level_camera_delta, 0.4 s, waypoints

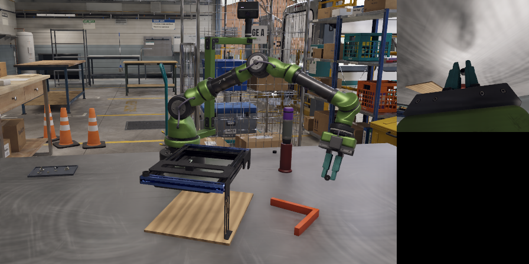R 390 378 1073, -27 94 -21, 84 12 -52, 15. Camera 431, 0 22 97, 100 0 0

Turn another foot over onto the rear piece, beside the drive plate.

R449483448506457527485
